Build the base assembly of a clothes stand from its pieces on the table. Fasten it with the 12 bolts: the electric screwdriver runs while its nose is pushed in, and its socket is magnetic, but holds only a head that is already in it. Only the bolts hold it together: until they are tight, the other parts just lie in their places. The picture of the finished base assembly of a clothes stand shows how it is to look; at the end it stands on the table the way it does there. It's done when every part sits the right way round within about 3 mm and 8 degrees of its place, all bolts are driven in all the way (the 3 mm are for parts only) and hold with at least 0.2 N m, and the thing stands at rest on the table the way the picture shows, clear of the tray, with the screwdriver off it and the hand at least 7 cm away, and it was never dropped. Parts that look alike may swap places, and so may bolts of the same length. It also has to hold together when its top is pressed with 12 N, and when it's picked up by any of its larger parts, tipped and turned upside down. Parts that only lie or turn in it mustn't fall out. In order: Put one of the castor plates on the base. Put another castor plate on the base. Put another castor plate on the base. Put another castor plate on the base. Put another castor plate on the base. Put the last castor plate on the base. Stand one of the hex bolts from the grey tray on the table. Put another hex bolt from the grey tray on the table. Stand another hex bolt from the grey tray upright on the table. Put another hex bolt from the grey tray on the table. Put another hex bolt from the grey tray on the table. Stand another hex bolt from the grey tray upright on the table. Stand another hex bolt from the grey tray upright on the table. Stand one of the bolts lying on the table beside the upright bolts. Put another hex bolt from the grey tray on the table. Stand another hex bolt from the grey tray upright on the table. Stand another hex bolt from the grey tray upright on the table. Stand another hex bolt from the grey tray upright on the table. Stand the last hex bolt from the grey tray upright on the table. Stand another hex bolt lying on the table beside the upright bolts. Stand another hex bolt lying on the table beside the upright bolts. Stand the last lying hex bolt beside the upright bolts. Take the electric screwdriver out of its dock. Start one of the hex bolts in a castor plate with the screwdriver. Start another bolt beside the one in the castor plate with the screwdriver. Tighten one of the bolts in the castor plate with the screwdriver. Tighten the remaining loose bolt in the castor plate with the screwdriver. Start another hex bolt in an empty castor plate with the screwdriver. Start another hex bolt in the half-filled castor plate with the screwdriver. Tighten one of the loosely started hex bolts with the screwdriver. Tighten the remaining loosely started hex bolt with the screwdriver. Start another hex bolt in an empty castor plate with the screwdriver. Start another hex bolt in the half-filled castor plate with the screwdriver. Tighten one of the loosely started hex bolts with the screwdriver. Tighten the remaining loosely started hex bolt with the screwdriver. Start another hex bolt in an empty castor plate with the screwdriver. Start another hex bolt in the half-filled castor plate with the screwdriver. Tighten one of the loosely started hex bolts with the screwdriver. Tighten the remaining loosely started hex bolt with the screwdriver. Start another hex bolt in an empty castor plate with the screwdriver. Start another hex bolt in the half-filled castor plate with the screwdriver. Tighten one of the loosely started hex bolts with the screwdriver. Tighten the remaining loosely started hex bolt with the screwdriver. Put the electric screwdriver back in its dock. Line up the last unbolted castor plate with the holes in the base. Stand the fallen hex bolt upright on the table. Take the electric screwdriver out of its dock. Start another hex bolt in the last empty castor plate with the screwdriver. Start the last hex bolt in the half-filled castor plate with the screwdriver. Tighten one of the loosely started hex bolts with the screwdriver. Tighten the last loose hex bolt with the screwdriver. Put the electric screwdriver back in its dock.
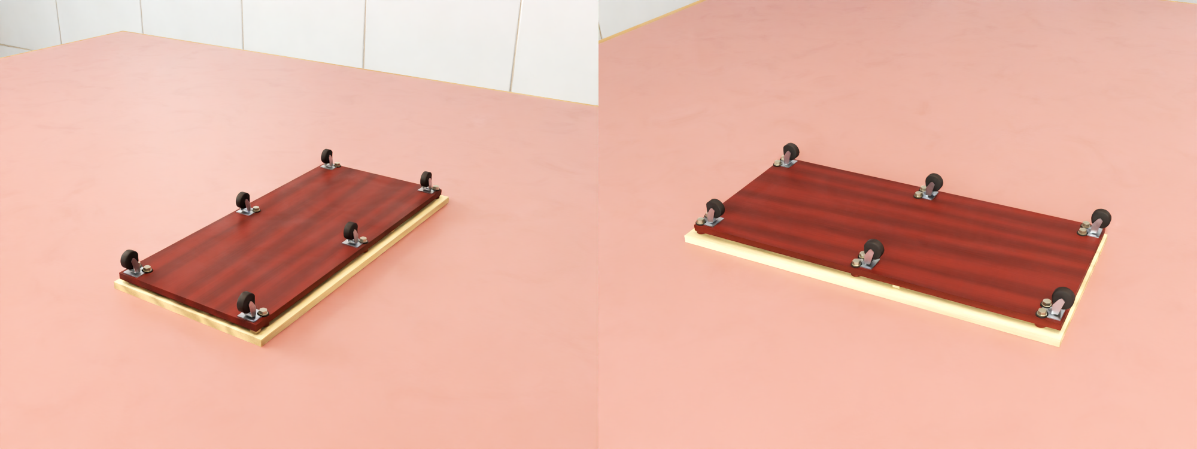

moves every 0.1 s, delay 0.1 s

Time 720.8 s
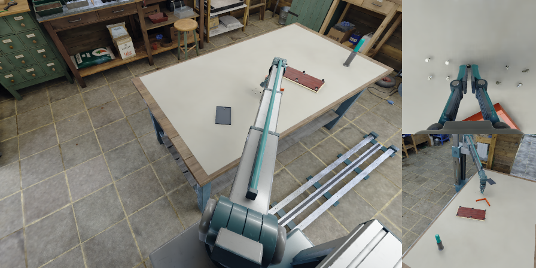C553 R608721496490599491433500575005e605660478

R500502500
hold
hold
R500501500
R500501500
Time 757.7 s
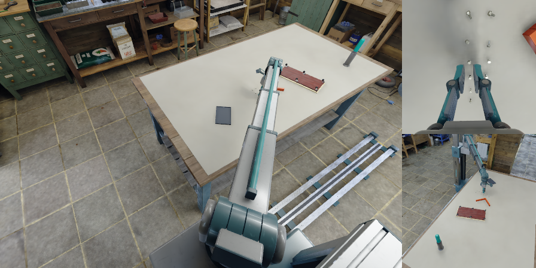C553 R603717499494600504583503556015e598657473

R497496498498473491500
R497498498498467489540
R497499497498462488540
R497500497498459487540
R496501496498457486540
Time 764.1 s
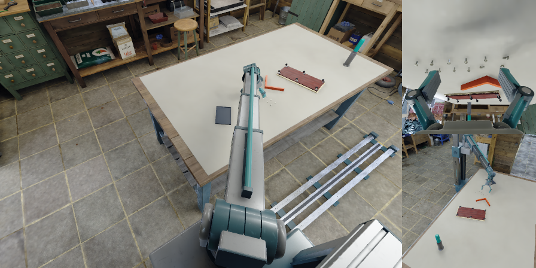C553 R599717503549585520455504589096e566664467

R497498533513513469460
R496498531512512471460
R495499529511511474460
R495500526509509478460
R496503523507508481465
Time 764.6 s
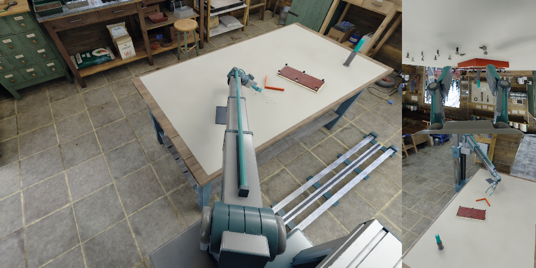C553 R598716515581555520473504596051e549678479

R497507517505506486500
R498511512
R499512506502502495500
R500508502
hold
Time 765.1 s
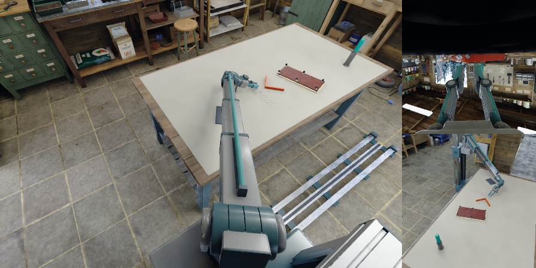C553 R596719522591538517481501598016e543690488

R500501500500500500500
hold
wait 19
R500500500500500500493
R500502499
R501504499
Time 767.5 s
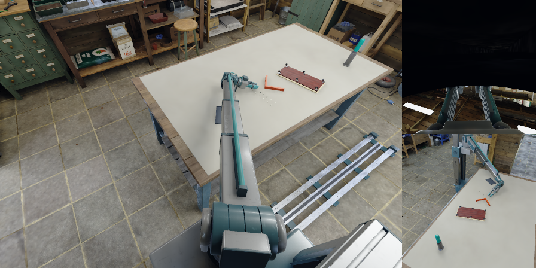C553 R596720522591537517482501598016e543691488

R501506498500499500500
R501506499
R500505499
R499504500
R499503500
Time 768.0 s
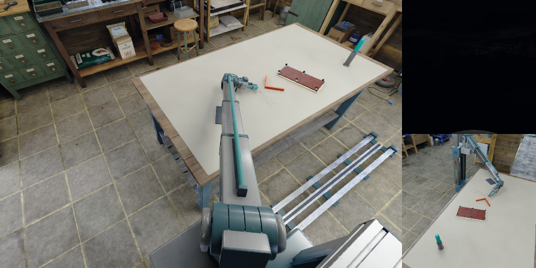C553 R597722521591537518481501598009e543693487

hold
R500502499
R500502499
hold
R500502500
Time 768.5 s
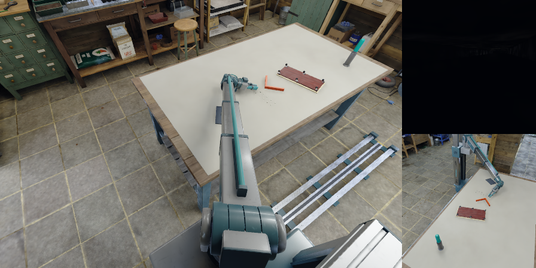C553 R596722521591537518481501598009e543694487

R500502500
R500503500
R500500500
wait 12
R500500500500500500491
hold
hold
hold
hold
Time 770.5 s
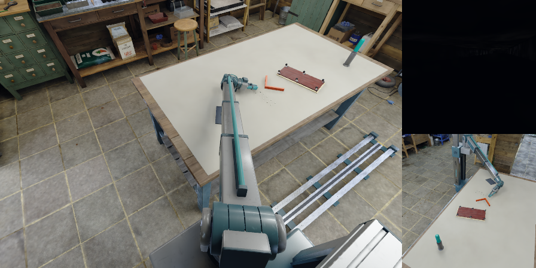C553 R596722521591537518481501598007e543694487

hold
hold
R500499500
R500498500
R500495500
R500492500
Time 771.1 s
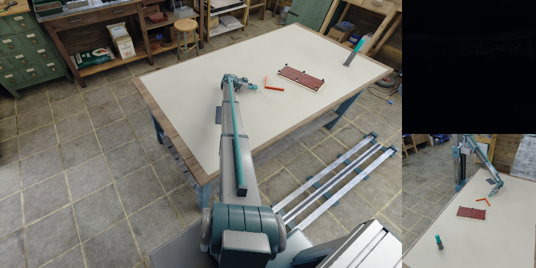C553 R596722521591537518481501598006e543693487

R500489500
R500486499
R500488499
hold
hold
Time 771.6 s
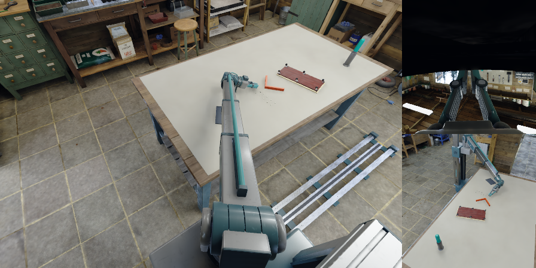C553 R596718521591537518481501598006e543690487

hold
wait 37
R500499499500500501500
R501494494499501506500
R502488488499502513500
R504481482498503522500
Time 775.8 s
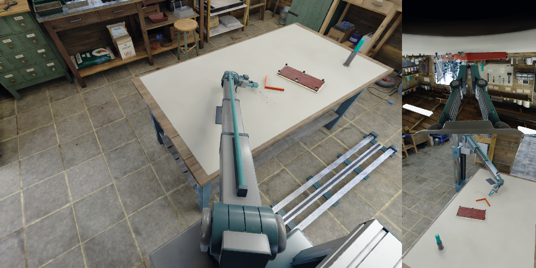C553 R596717520590540517481500598006e543688486

R504478477497503529500
R504478472496503535500
R504482467495504540500
R505488463495504544500
R505494461495504545500
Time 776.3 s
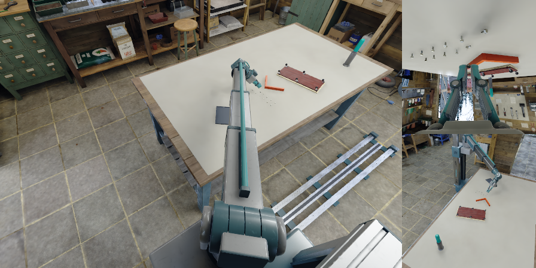C553 R598709510567574510487498599006e555665480

R505502461496504545500
R505508462496504543500
R505513466496504539500
R505517470496504534500
R504520476497503528500
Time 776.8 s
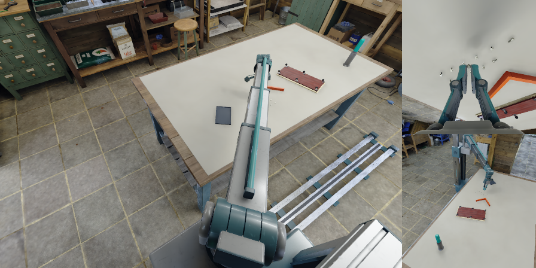C553 R600711495516599503493498600006e582651470

R504521482497502523500
R502521489498502517500
R502520494
R500515497499501505500
hold
